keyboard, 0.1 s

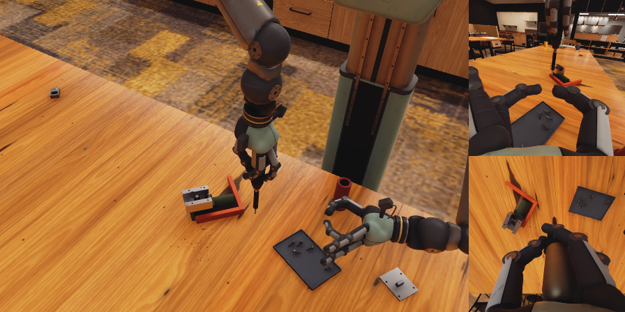R 42 680 682, -4 100 6, 80 7 -59, 26, tips 0 -6 144, 23 1 146, 0 37 145, -23 0 146. L 207 770 614, -98 1 22, 22 0 98, 15, tips 0 17 129, 23 -103 129, 0 -15 131, -23 -102 130. Base. Camera 1679, 0 69 73, 100 0 0

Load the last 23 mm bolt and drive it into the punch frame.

R> a19 f1 w11 x15 L> d6 r11 s1
